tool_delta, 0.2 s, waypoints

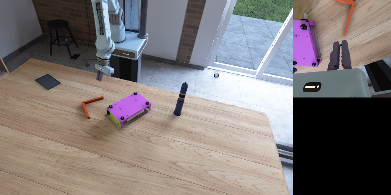R -223 661 837, -21 93 -31, -82 0 57, 6. Base. Camera 825, 5 69 73, 100 -7 0

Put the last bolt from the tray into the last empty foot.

R485450492504513491494 B500501500
